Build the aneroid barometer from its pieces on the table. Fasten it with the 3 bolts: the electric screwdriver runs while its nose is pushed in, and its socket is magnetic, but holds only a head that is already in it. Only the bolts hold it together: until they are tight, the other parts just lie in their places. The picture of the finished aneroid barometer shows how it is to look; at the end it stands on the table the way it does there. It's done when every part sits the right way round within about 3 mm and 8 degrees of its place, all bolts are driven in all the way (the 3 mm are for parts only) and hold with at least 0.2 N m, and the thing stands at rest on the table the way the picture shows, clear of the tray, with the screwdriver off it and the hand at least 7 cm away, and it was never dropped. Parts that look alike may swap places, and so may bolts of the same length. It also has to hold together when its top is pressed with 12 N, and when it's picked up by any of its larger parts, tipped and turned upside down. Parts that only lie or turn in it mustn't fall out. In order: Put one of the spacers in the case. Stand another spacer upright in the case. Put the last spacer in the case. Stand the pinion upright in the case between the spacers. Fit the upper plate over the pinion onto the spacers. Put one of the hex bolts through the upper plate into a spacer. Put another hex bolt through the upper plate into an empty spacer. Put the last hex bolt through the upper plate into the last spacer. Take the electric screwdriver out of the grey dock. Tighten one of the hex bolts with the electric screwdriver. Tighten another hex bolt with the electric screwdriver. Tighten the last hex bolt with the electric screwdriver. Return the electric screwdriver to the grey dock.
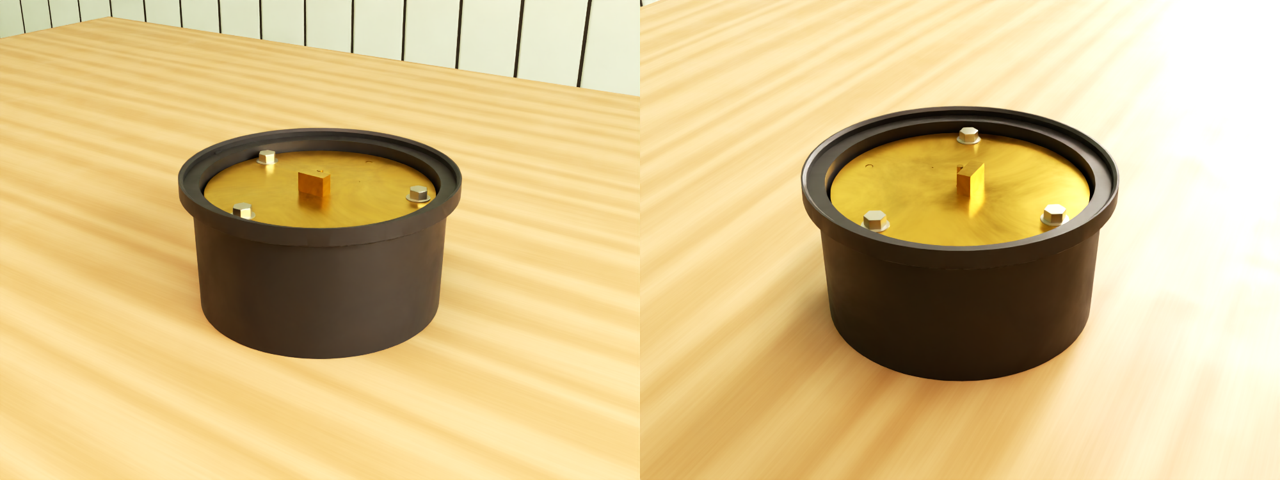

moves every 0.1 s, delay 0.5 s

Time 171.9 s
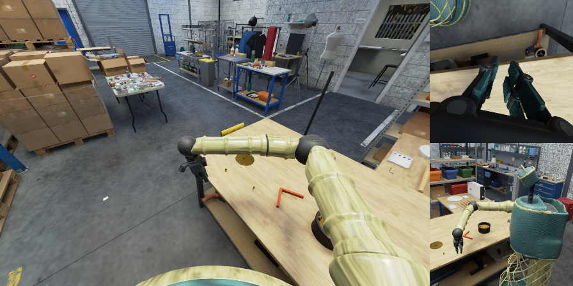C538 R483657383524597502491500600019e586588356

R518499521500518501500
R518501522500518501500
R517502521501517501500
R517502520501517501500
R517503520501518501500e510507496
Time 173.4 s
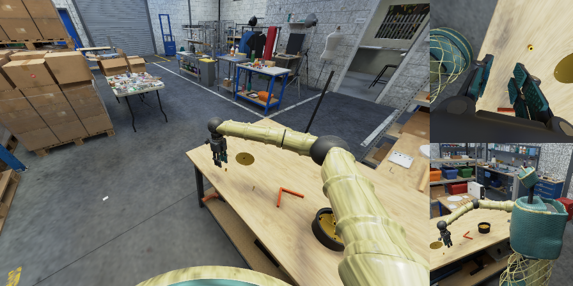C538 R509659414512598486577500564038e599589351

R506522507502516500500
R505523505502515500500
R504521504502514500500
R502519503501513501500
R501518502501512501500
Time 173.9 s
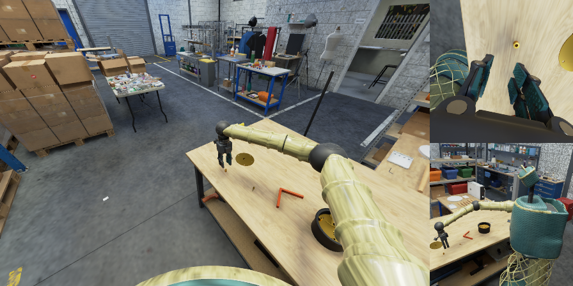C538 R516670420507599484592500539038e600596350

R501516501501511500500
R501512500501508500500e502510498
R500506500501505500500
R500502500
hold
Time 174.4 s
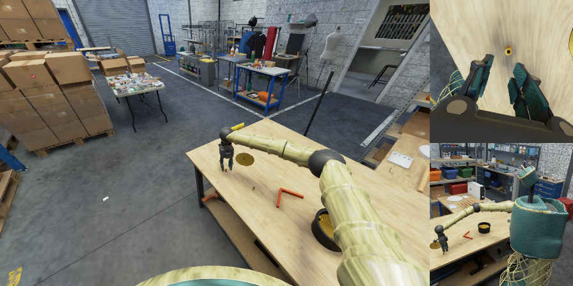C538 R518682423501599485599500510038e601603348

R499500499
hold
hold
hold
hold
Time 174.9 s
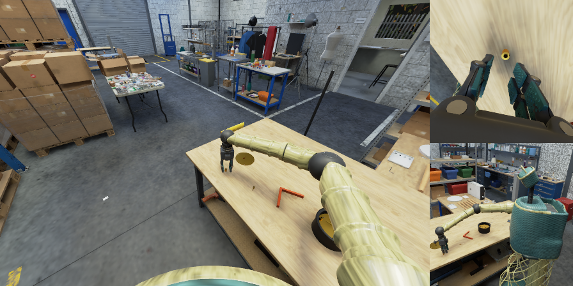C538 R518685423501599486600500502038e601605347

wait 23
R500500500500500500484
R500503501
R500506502
R500509502
R500510502
R500509501
R500506500
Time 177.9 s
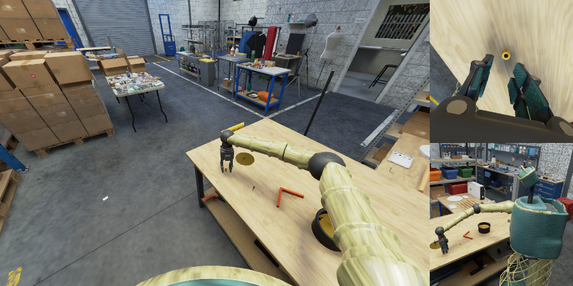C538 R518685423500599486600500502027e601605347

hold
hold
R500500500500500500487
hold
hold
